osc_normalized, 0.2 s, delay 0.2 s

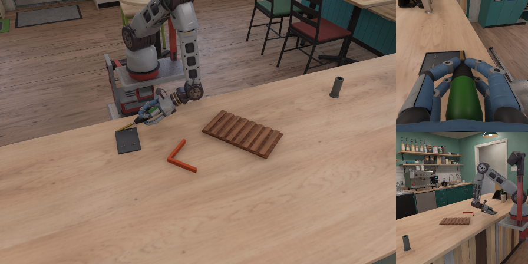R 664 -96 68, -15 -88 -46, -99 17 1, 7, tips 20 -10 145, 18 13 146, -18 13 145, -18 -12 145. Base. Camera 1757 -284 928, -70 28 -66, 38 93 0

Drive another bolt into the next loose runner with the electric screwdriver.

[0.007, 0.060, 0.001, 0.000, 0.000, 0.000, 1.00, 0.000, 0.000, 0.000, 0.000, 0.000, 0.000, 0.000, 0.000, 0.000, 0.000, 0.000, 0.000, 0.000, 0.000, 0.000]
